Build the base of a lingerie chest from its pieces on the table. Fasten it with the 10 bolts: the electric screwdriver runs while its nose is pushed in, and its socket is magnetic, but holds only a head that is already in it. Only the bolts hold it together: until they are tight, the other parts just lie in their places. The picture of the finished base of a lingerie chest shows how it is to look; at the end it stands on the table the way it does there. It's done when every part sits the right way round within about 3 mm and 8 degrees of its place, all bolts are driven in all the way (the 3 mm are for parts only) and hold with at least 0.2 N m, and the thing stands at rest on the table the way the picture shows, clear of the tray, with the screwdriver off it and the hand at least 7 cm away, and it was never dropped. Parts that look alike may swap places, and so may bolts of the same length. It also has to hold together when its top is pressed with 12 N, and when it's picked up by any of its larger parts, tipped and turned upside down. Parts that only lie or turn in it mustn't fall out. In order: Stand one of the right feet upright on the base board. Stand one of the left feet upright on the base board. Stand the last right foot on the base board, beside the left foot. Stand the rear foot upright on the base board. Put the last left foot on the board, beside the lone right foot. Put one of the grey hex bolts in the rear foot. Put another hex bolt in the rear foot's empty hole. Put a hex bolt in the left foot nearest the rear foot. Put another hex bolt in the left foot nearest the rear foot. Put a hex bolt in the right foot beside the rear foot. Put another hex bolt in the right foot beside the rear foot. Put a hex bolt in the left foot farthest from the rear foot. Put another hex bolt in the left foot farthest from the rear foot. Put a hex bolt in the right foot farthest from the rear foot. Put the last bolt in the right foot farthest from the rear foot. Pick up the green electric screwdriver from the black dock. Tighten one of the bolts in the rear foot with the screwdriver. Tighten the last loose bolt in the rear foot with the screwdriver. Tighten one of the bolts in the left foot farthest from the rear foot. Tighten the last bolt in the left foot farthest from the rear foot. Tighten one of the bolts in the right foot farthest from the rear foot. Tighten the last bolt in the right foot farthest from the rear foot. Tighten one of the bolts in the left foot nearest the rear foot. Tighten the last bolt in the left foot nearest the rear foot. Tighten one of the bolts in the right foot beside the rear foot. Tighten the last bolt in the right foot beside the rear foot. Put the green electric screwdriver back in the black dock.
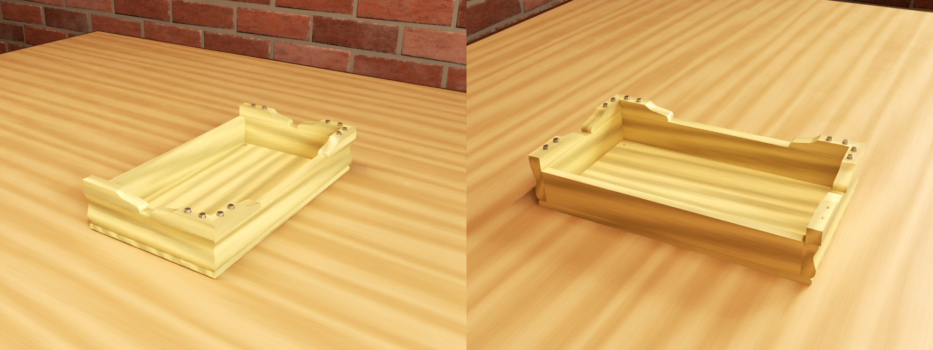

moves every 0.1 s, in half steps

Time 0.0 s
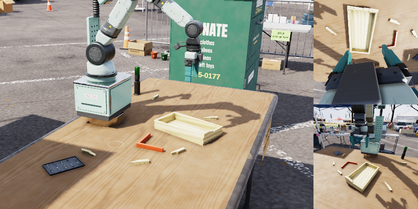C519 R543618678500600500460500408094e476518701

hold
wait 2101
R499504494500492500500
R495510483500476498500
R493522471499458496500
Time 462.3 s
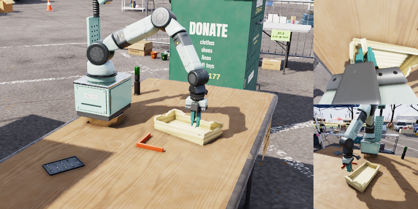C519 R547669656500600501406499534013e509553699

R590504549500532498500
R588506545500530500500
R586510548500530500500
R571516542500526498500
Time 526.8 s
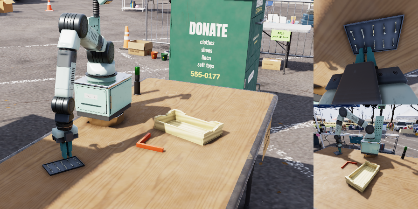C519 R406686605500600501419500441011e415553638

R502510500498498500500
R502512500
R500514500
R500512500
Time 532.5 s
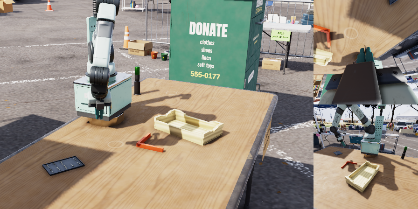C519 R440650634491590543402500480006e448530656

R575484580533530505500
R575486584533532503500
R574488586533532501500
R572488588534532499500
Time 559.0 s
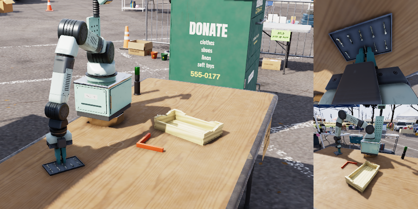C519 R401690601500600500413500451011e414559635

R500500500500500500489
hold
hold
hold
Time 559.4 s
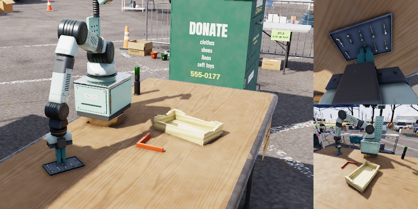C519 R401690601500600500413500451006e414559635

hold
hold
hold
hold
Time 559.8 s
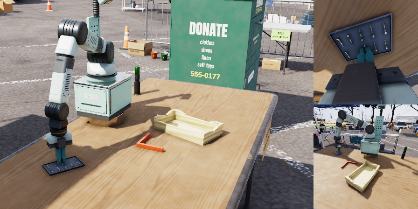C519 R401690601500600500413500451006e414559635

hold
hold
hold
hold
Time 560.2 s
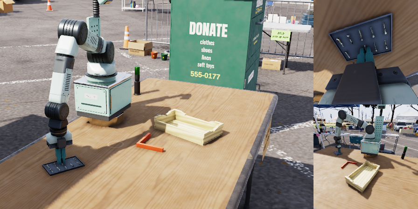C519 R401690601500600500413500451006e414559635

hold
hold
hold
hold
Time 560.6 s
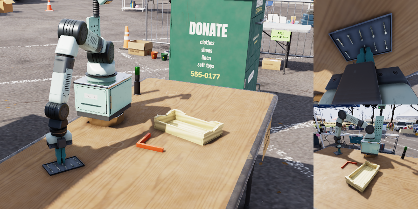C519 R401690601500600500413500451006e414559635

hold
hold
hold
hold
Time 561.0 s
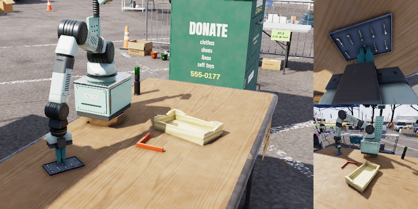C519 R401690601500600500413500451006e414559635

hold
hold
hold
hold
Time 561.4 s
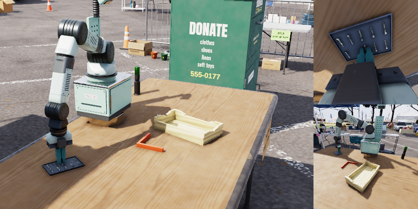C519 R401690601500600500413500451006e414559635

hold
hold
hold
R500498500
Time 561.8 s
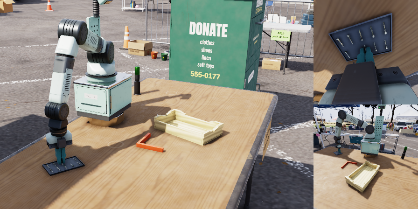C519 R401690601500600500413500451006e414559635

R502476500
R506448501502496502500
R521426503505490503500
R536418509507484505500
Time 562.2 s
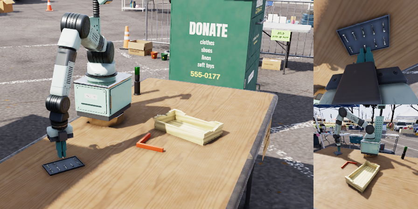C519 R402683601499600501414500449006e418551638

R548418511511478506500
R559422513513474508500
R567430518514470510500
R574440523514466512500
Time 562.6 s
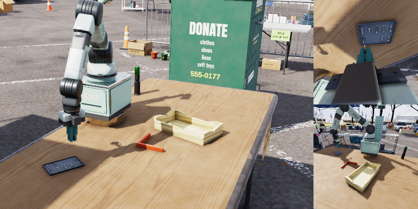C519 R413665604494599508424500435006e432539645

R579450524512462514500
R579456526513460516500
R584464532513460518500
R581474538511460521500
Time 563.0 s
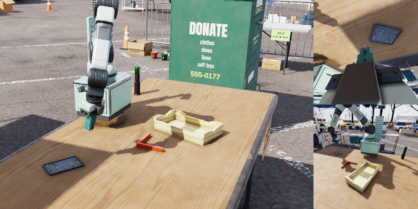C519 R433654610477596514449500414006e449533653

R579480543509458521500
R580484544509456521500
R576486547508458523500
R575486551504458524500
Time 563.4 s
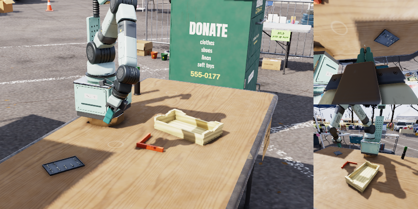C519 R450650620458590509479500402006e466532663

R573486556501456522500
R573486556501456522500
R574488558500456524500
R568492558497456523500
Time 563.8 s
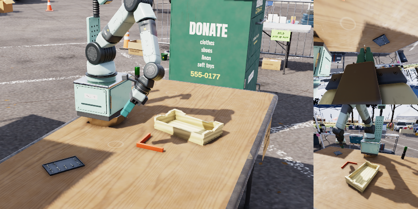C519 R466647632442581493512500401006e481531677

R566494561495456523500
R566494563493454523500
R562496563489454522500
R563498569487454522500
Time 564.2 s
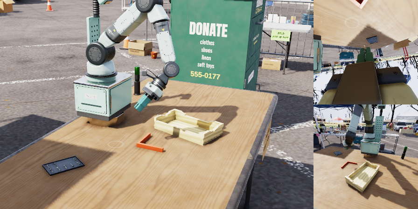C519 R481645645436569467546500411006e493533694

R559500570487454520500
R560502574485454519500
R556504576482454517500
R554506579482452517500
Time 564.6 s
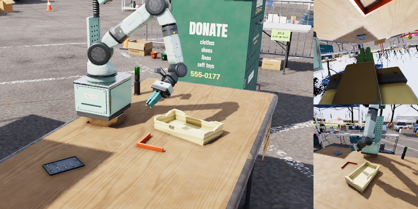C519 R494646661443555438573500432006e501538714

R553508581480450515500
R551510583478450514500
R547512582476450512500
R543516584475450510500
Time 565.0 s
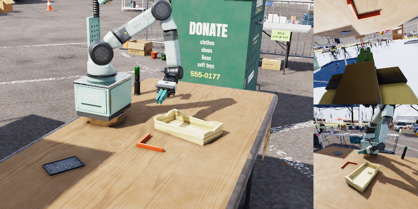C519 R504647677463540416592500460006e505547738

R539524585475452506500
R538532587474452504500
R531542582476454502500
R524552575478456499500
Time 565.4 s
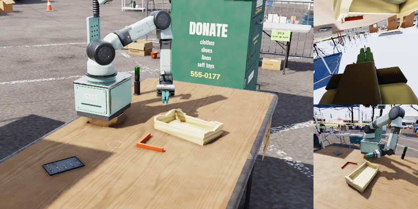C519 R513653695496521402600500496006e504563761

R514556552484468498500
R507552529492482499500
R504532512498492498500
hold
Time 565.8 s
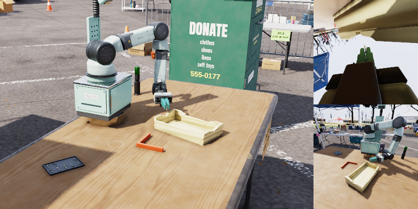C519 R516665705516510402599500516006e502578772

R500502500
hold
hold
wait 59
R496500499
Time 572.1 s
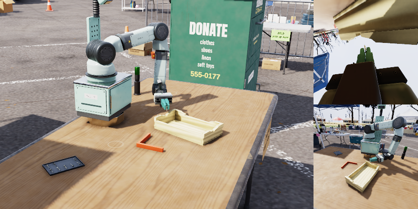C519 R516665705516511402599500516006e502578772

R490502498
R487502496
R489502496
R491502497
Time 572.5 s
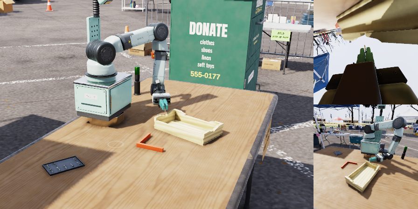C519 R513665704516511402599500516006e501578773

R490502498
R489504496
R489504496
R489504496
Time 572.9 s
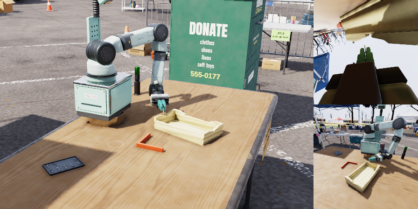C519 R511666704516510402599500516006e501579773

R490504498
R490504498
R490504498
R491506495
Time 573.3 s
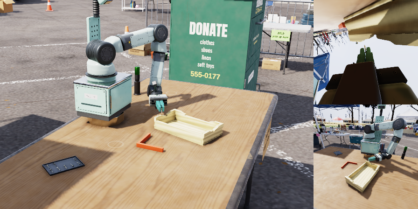C519 R509667703516511402599500516006e501580774

R491506497
R491506497
R491508497
R494510499
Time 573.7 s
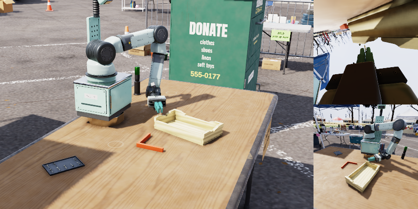C519 R507669702516510402599500516006e501582774

R498508500
R500506500
R502504500
hold
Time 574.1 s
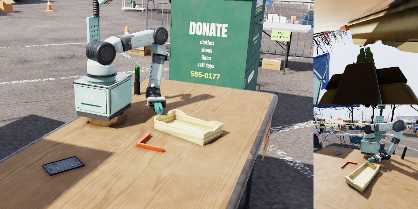C519 R507670702516511402599500516006e501583774

R500502500
R498502500
R498500498
R500500498
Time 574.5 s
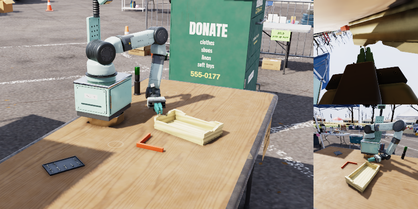C519 R507670702516510402599500516006e501584775

hold
R502502500
hold
R500500502
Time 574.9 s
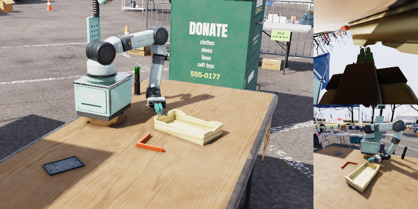C519 R507670702516510402599500516006e501584774

R498502502
R498502500
R500500498
R502500498
